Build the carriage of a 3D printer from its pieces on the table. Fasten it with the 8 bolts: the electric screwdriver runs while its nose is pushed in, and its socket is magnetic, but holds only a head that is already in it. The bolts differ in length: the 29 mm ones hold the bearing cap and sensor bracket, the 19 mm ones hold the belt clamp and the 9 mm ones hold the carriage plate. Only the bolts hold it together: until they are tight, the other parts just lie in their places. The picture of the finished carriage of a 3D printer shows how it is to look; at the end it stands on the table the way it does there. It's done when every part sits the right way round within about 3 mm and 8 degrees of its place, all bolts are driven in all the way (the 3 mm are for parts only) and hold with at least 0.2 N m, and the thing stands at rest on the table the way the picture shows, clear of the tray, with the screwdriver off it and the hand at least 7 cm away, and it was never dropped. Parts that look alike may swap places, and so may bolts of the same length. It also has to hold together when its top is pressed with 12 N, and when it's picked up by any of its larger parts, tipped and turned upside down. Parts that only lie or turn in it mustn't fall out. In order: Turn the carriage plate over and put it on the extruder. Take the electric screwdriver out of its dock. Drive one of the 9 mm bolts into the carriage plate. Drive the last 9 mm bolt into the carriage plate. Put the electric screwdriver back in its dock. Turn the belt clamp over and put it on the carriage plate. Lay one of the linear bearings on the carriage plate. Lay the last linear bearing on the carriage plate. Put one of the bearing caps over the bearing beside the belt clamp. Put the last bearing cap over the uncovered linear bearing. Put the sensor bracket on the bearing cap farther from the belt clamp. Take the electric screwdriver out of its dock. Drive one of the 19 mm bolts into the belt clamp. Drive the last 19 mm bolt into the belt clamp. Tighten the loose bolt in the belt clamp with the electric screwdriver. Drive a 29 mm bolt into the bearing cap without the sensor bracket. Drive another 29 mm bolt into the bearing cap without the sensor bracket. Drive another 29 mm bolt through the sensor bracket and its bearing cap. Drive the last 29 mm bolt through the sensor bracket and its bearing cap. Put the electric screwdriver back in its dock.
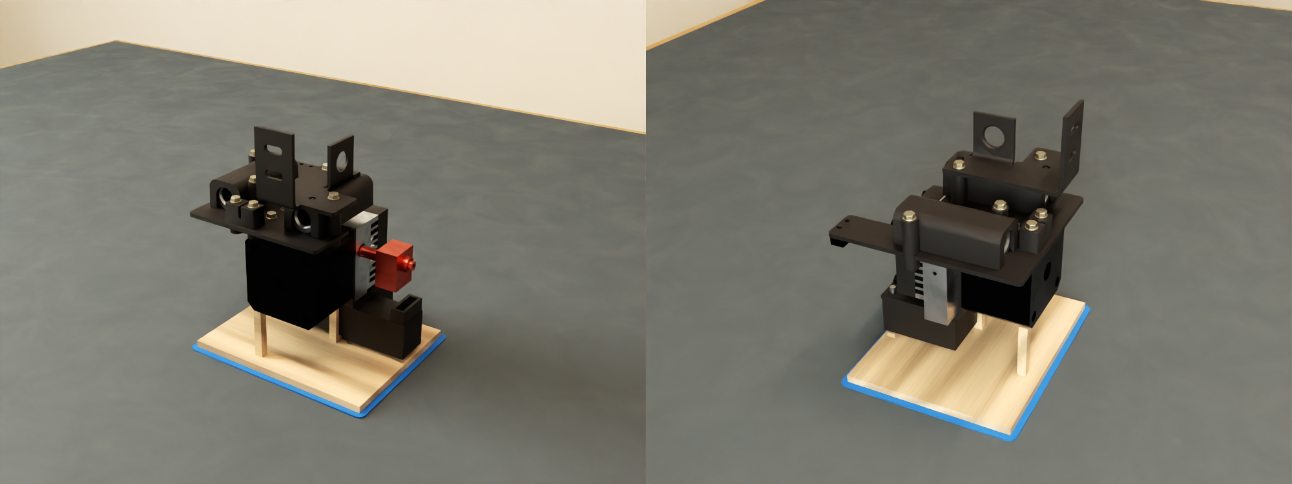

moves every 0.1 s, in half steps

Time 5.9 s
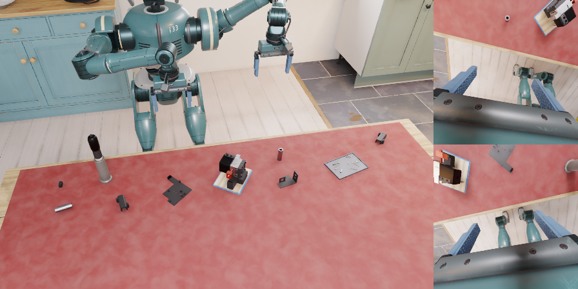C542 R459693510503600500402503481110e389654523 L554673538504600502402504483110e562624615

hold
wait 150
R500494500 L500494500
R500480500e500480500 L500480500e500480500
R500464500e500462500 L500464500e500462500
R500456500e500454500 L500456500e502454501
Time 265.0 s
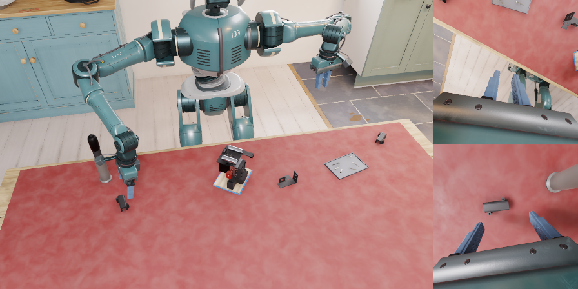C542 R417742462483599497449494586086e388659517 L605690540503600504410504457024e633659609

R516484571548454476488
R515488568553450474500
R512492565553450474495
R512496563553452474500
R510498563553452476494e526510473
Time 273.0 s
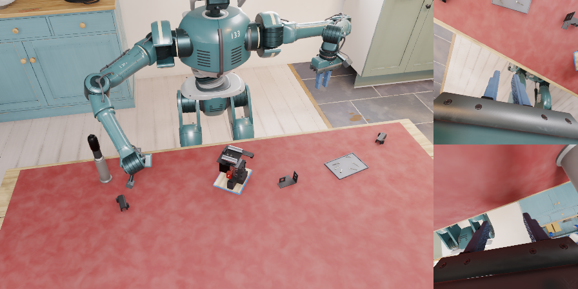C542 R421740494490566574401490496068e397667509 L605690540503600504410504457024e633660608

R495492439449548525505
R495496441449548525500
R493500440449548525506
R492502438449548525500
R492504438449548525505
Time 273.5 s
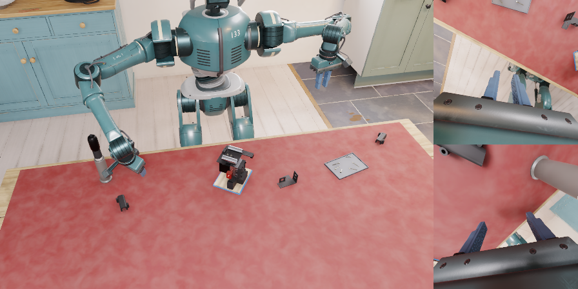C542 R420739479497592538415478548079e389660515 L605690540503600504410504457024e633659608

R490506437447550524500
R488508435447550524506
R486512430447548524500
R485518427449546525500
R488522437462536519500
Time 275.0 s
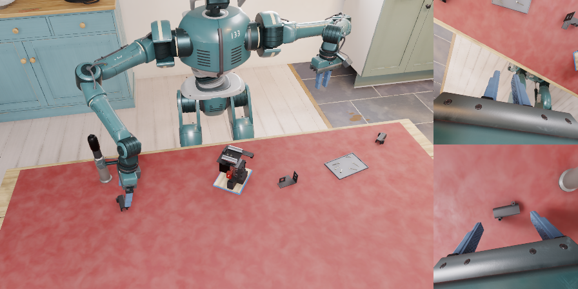C542 R416746454477596487459502591092e391660514 L605690540503600504410504457024e633660608

hold
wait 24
R500502500500500500490
R496512501
R491522501500502500483
R491526501
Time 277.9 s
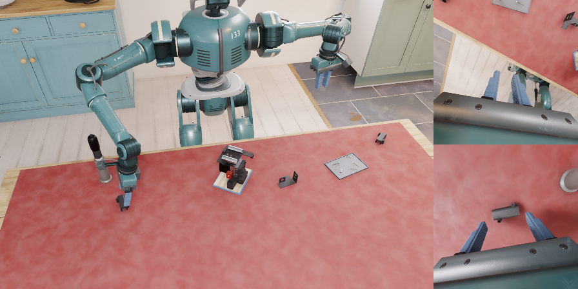C542 R415749454476596487459502591073e391661514 L605690540503600504410504457024e633660608

R492526499500502500500e506504496
R492528499
R492528497
R494526498
R496518499
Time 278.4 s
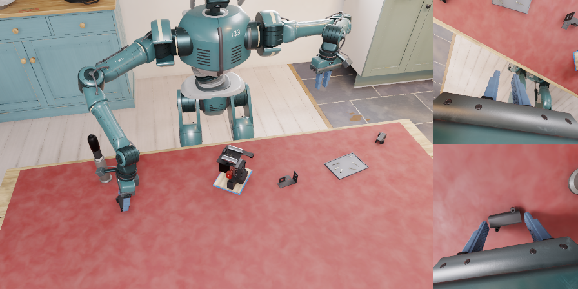C542 R413756454476596488460502592072e393664512 L605690540503600504410504457024e633659609

R496510499
hold
hold
R500500500500500500460
R500500500500500500460
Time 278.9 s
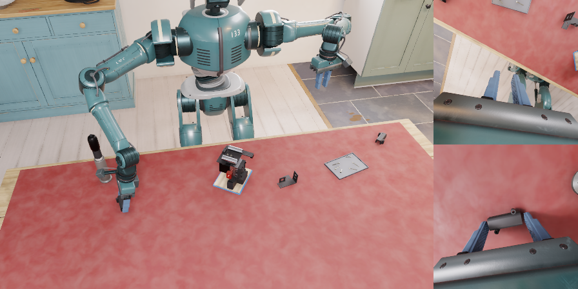C542 R413757454476596488460502592067e393664512 L605690540503600504410504457024e633659609

R500500500500500500460
R500500500500500500460
R500500500500500500490
R500500500500500500490
R500500500500500500490
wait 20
R500494500
R500476500
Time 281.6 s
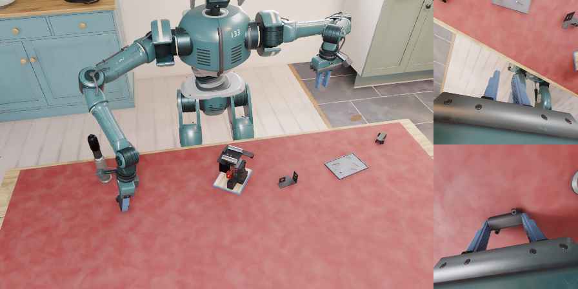C542 R413756454476596488460502592061e393664512 L605690540503600504410504457024e633659609

R502456501
R508442503
R519436506500496500500
R543436517500492500500
R566438525500486500500
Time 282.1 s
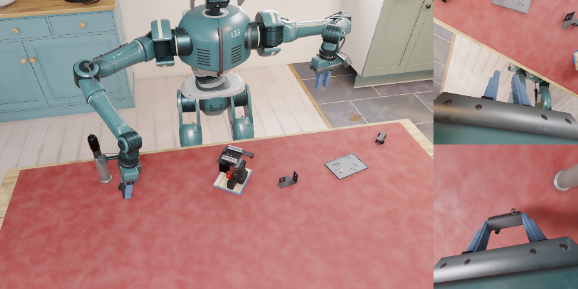C542 R419740456477596486456503590061e389659515 L605690540503600504410504457024e633659609

R579444529500484500500
R584450533502484501500
R585458535502484501500e522476480
R588460534500482500500 Le500500500
R590462535500482500500
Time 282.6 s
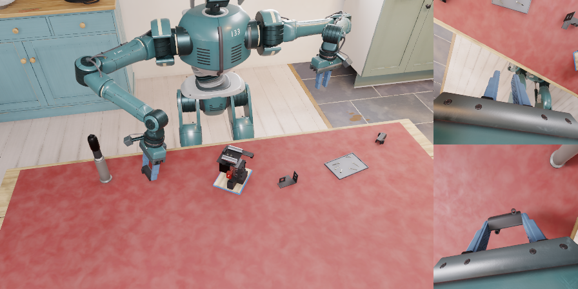C542 R442728465479596482442502582061e393653511 L605690540503600504410504457024e633658609

R591464535502482501500
R590466535502482501500e545478469
R590470535501480498500
R591472537501480498500
R589474537500482500500
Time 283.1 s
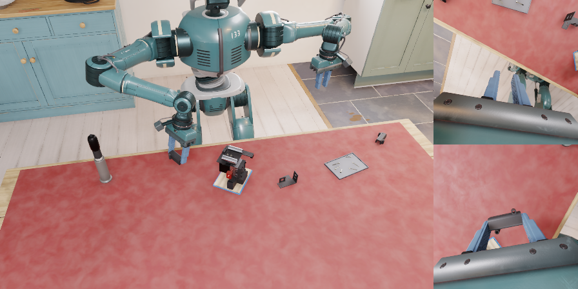C542 R466719475482596479429502570061e405649503 L605690540503600504410504457024e633660608

R591478535500482500500
R594478534500480500500
R594480534500480500500e577482473
R593482536501482498500 Le499494502
R595484539501482498500
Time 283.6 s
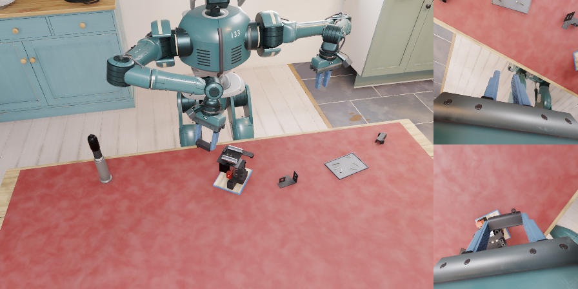C542 R491713484486596477418502557061e425644495 L605690540503600504410504457024e633659608

R595488539500480500500
R593494538500480500500
R591502537501480498500
R579520533501484498500
R561534525500488500500
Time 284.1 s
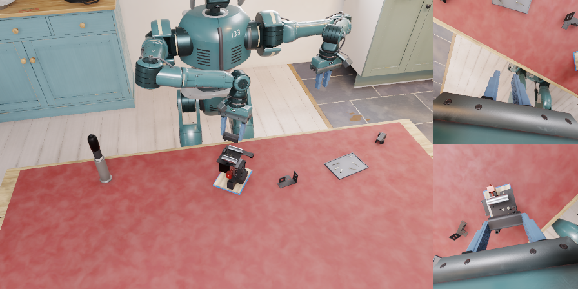C542 R514715494490596475409502542061e448645493 L605690540503600504410504457024e633659609

R532540511
R512534502
R500518500501498498500
hold
R500500500500500500500
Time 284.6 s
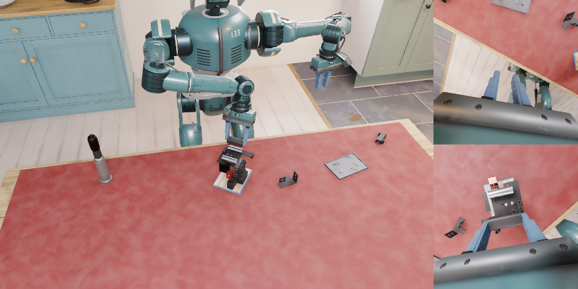C542 R517721495491596475408502540061e453649493 L605690540503600504410504457024e633659609

hold
hold
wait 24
R500502500
R500506500
R500510500
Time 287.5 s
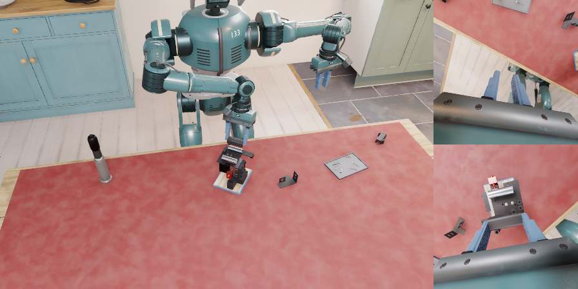C542 R517721495491596475408502540061e453649493 L605690540503600504410504457024e633659609

R500512500
R500512500
R500512500
R500512500
R500512500
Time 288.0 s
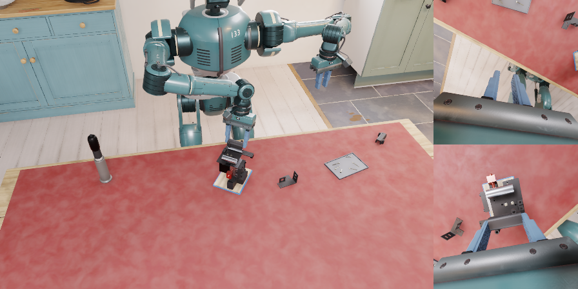C542 R517725495491596475408502540061e454651492 L605690540503600504410504457024e633659609

R500510500
R500508500
R500506500
R500506500
R500506500
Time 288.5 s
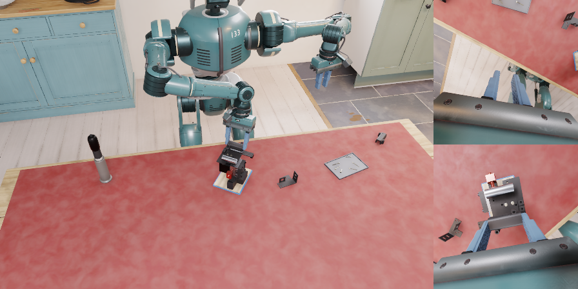C542 R517727495491596475408502540061e454652492 L605690540503600504410504457024e633659609

R500506500
R500506500
R500506500
R500506500
R500506500
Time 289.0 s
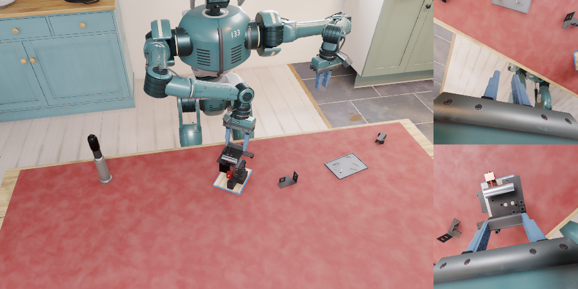C542 R517728495491596475408502540061e454653492 L605690540503600504410504457024e633659609

R500508500
R500508500
R500506500
R499506502
R499506502
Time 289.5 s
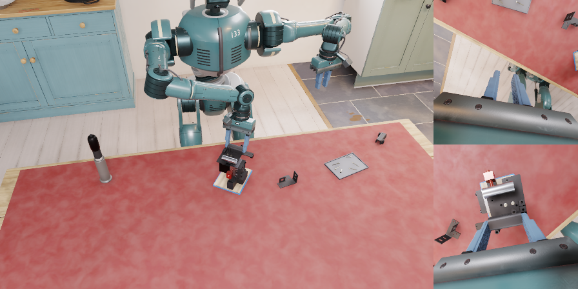C542 R517730495491596475408502540061e455654492 L605690540503600504410504457024e633659609

R500506500
R500506500
R500506500
R500504500
R500500500
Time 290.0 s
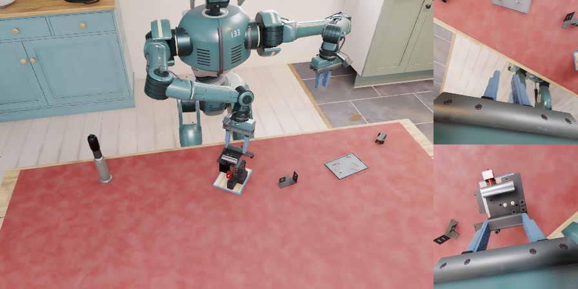C542 R517731495491596475408502540061e455655492 L605690540503600504410504457024e633659609

hold
hold
hold
hold
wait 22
R501500498
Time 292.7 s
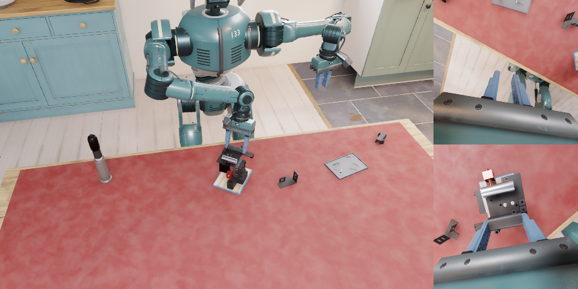C542 R517731495491596475408502540061e455655492 L605690540503600504410504457024e633659609

hold
hold
hold
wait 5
R500500500500500500514
R500500500500500500507
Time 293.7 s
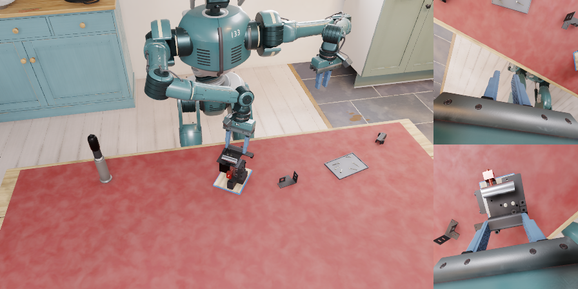C542 R517731495491596475408502540064e455655492 L605690540503600504410504457024e633659609

hold
hold
R500498500
R501486503
R504472506500500500504
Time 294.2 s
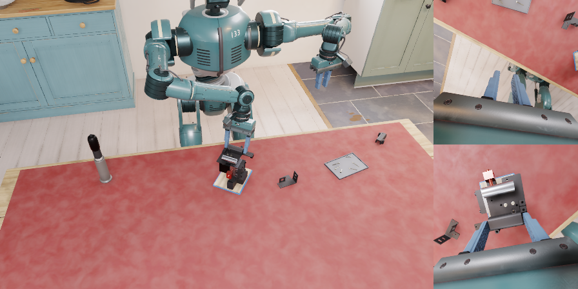C542 R517730495491596475408502540068e455654492 L605690540503600504410504457024e633659609

R506466508
R503468510
R500480506
R499494502
hold
hold
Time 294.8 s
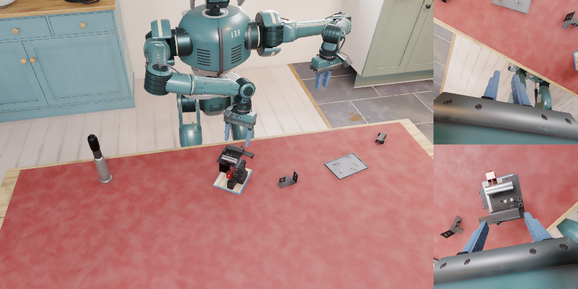C542 R517724496491596475408502540072e455651493 L605690540503600504410504457024e633659609

hold
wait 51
R497496501 L506498500500500500505
R487482502500504500500 L526494498500498500500
R471466505500510500500 L550494496500496500508
R453452507499522497500 L576506494500492500500
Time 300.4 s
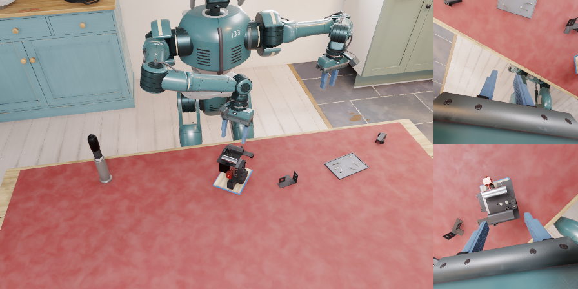C542 R513719497490596475411502545072e452648492 L613689540503600504411504456033e632659610

R439446511499534497500 L591522493500488500509
R428444511499542497500 L594536492500486500500
R425448515501548496500 L594544492501486498510
R423454516502552494500 L592550491501486498500
R421458515500554494500 L587552492499484497510e501504496
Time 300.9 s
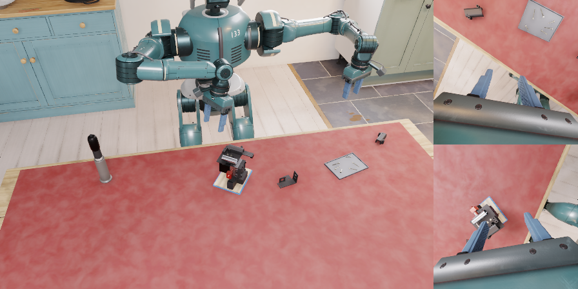C542 R494705502485597480437506578072e434641494 L638700538502600505417504444056e631659614

R420458517500556494500e418478525 L585556491499484497500
R420460517503556492500 L583560492500486500509
R421462515501556490500 L583562492500486500500
R417468514501558490500 L582566490499486497508
R417470514502558488500 L579568491499486497500
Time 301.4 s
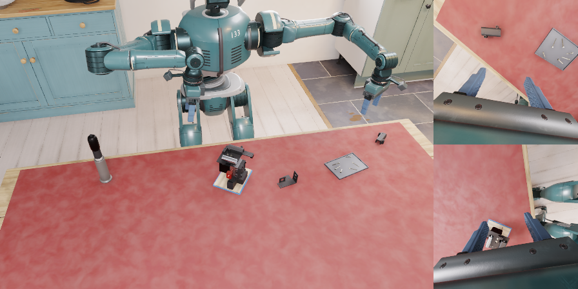C542 R474695506486598489486509599072e409638504 L661716536501600505425504433077e633658609

R419474515503556486500 L577570492499486497508
R416478518505554487500e399514578 L577572492501486498500
R414486517505550487500 L573572491500488500506
R417496514505546487500 L568574492498488499500
R421506513504538489500 L561574494499490497500
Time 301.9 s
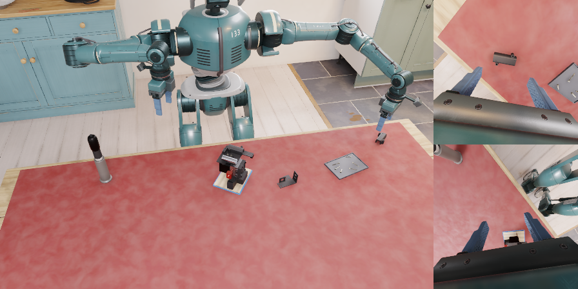C542 R452691510496600497534504594072e382644526 L681736535500600505434504425091e635660594

R441512512502522494500 L544560494499494497500
R464514507503510499500 L529542495
R484510503 L514522496
L503508497501500498504
R500500500
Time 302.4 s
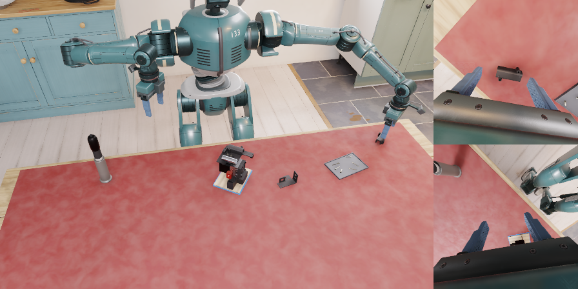C542 R445694511498600498540502591072e375650536 L686743534502600505435505424091e635663585

hold
hold
L500500500500500500504
L500500500500500500504
L500500500500500500497
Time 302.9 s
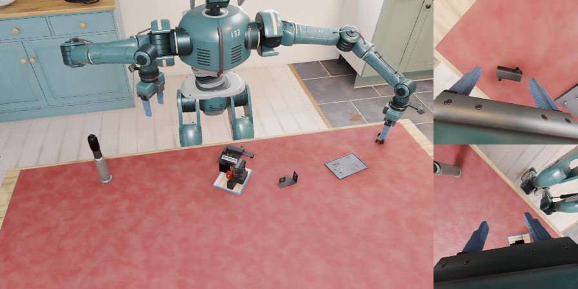C542 R445693511498600498540502591072e375650536 L686743534502600505435505424092e635663585

hold
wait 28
L500500500500500500491
L494508500
L485518501499500502485
L483526501
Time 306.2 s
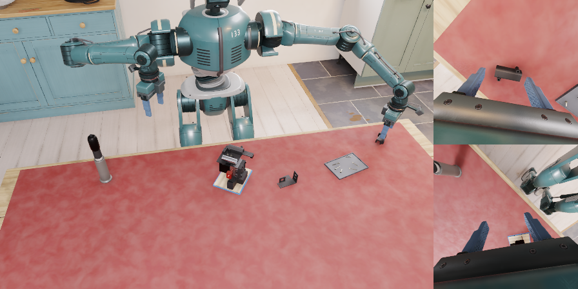C542 R445693511498600498540502592072e375650536 L684745534501600505435505424075e635663586

L485528501
L489528501e500498494
L496526499
L499522497498500499500
L499522502
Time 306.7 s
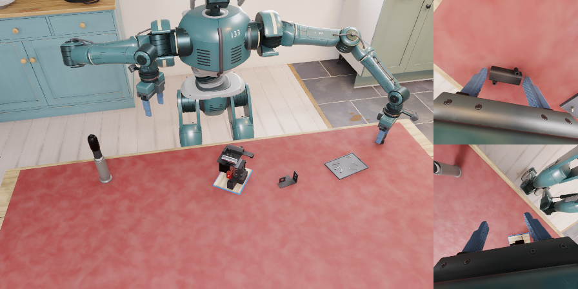C542 R445693511498600498540502592072e375650536 L682752534501600505435504424072e635664583

L499514502
hold
hold
L500498500500500500460
L500498500500500500460
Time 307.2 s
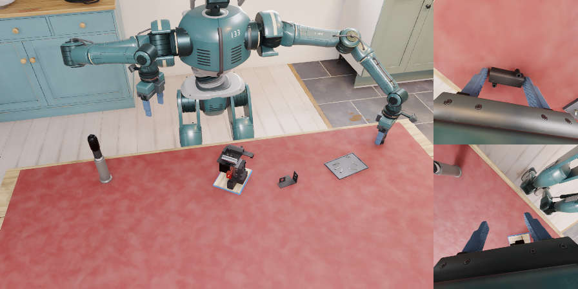C542 R445693511498600498540502592072e375650536 L682754534501600504436504424066e635665583

L500500500500500500460
L500500500500500500460
L500500500500500500490
L500500500500500500490
L500500500500500500490
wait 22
L500494500
L500476500
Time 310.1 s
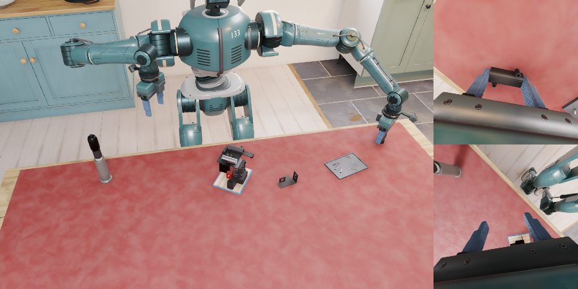C542 R445693511498600498540502592072e375650536 L682753534501600504435504424061e635664583

L498456499
L492442497500502500500
L477438492500506500500
L446442484500512500500
L422450475502516501500
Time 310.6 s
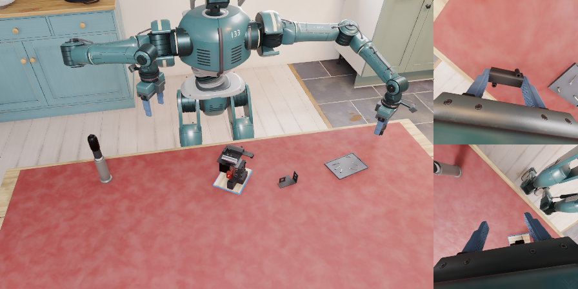C542 R445693511498600498540502592072e375650536 L674738531502600504431504428061e635660593

L411456470501520503500
L407462468499520502500
L405468468499522502500
L405472468500522500500
L403472467500522500500
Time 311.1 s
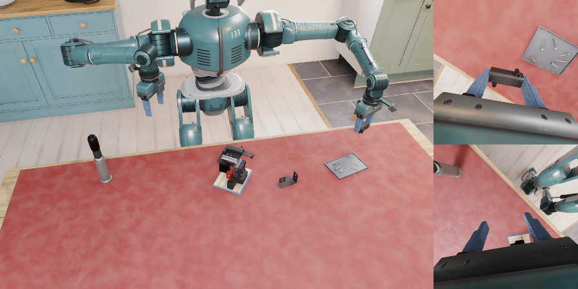C542 R445693511498600498540502592072e375650536 L648728522503600504418504443061e635659597

L403472469499522502500
L403474469501522503500
L401476468502522501500
L403478467500520500500
L405478470499520502500e500492456
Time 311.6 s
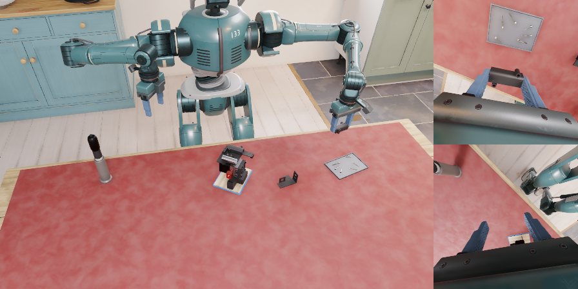C542 R445693511498600498540502592072e375650536 L621722514503600503408504460061e635659590

L403478469499522502500
L402478466500522500500
L403482467500522500500e492492430
Re499504502 L402480466499522502500
L402482466499522502500e483488420
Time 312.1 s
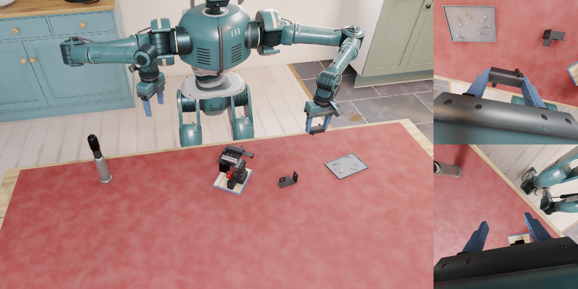C542 R445694511498600498540502591072e375649536 L594716505503600502402504480061e634658573

Re500506500 L401484468502522501500
L402482466500522500500e470480414
R500502500500500500500e500508500 L401486468500522500500
L402480466497522501500e457480416
Re500506500 L401486468499522502500
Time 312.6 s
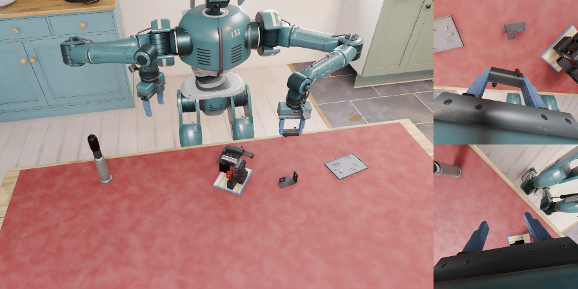C542 R445693511498600498540503592072e375649536 L567711496504600502400504501061e625655550

L402486466499522502500e443486419
L403492467500522500500
L402488466500522500500
L399494468500522500500
L401496468499522502500e424494438
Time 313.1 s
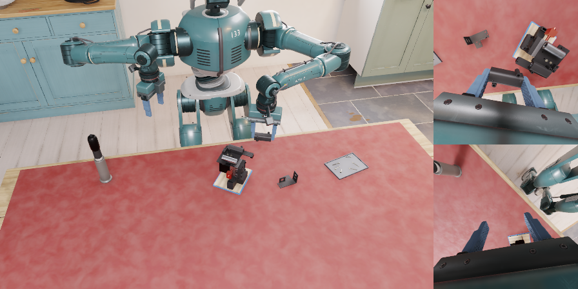C542 R445694511498600498540503592072e375649536 L540709487505600501402504521061e607653528

L401498468499522502500
L401500468499522502500
L405508468500522500500
L413522470498520499500
L433534479497516501500
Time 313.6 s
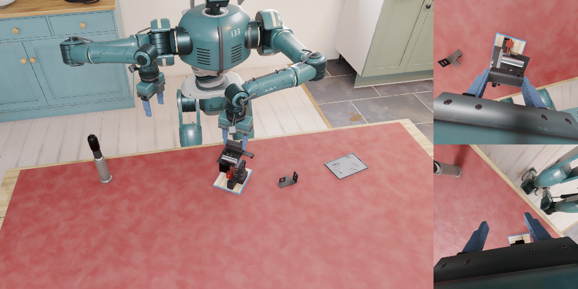C542 R445694511498600498540503591072e375648536 L514712479505600501409504540061e584654515

L466538488
L491534495
L501520498
hold
hold
hold
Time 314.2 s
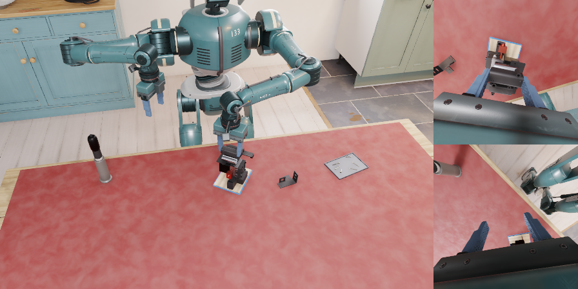C542 R445694511498600498540503592072e375648536 L511718478504600500409504542061e580658514

hold
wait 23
L500502500
L500506500e498494499
Re500508500 L500510500
L501510498
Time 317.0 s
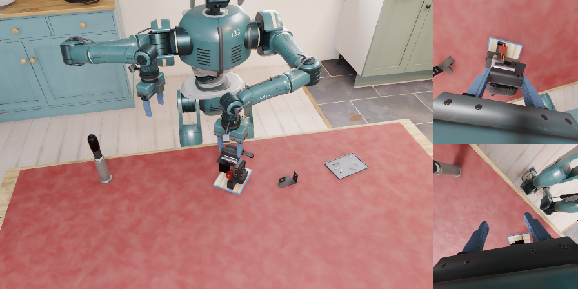C542 R445694511498600498540502592072e375649536 L512719478504600500409504542061e579658514

L500512500
L501508498e498496499
L500514500
L500512500
L500512500
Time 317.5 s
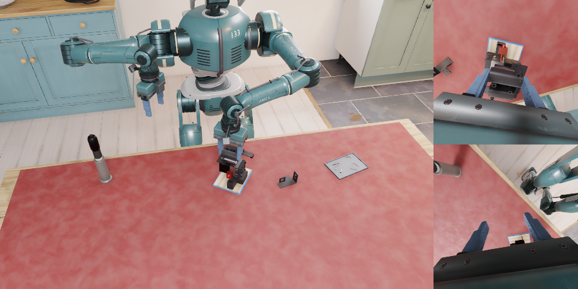C542 R445694511498600498540503592072e375649536 L512722478504600500409504542061e579659514

L500508500
L500508500
L500506500
L500506500
L500506500
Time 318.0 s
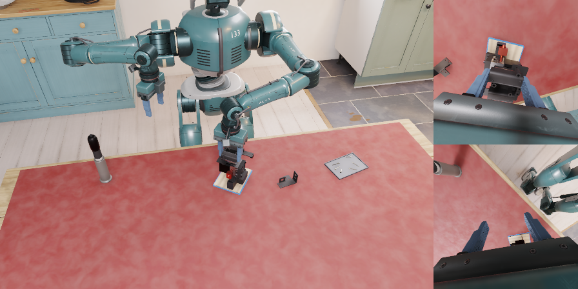C542 R445694511498600498540503592072e375649536 L512724478504600500409504542061e579660514

L500506500
L500506500
L500500500
hold
hold
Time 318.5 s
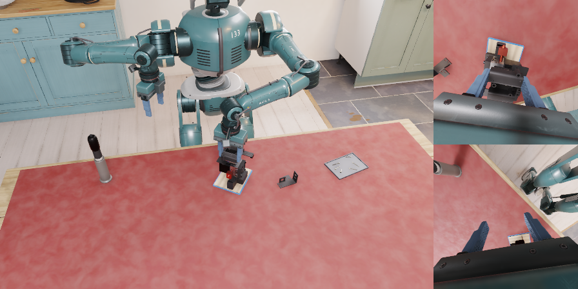C542 R445694511498600498540503592072e375649536 L512724478504600500409504542061e579661514

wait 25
L500498500
hold
L498498499
hold
hold
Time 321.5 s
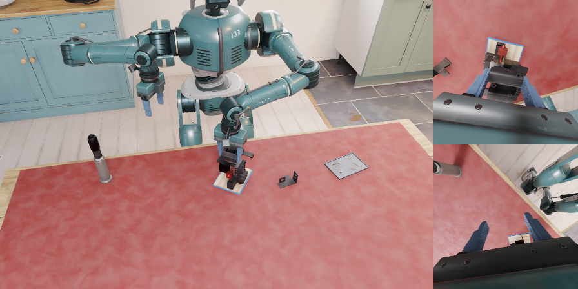C542 R445694511498600498540503592072e375649536 L511724478504600500409504542061e579661514

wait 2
L500504500
L500506500
L499508502
L500506500
L500506500
